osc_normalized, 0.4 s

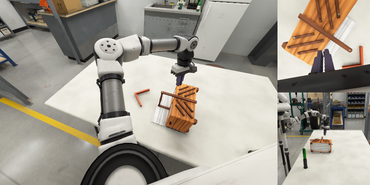R 610 -372 224, -17 -2 -99, -15 99 1, 6. Base. Head -16 49. Camera 245 -21 658, 63 -18 -76, -27 -96 0

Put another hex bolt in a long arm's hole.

[-0.059, -0.462, -0.011, 0.017, -0.202, -0.030, 0.94, 0.000, 0.000, 0.000, 0.000, 0.000]
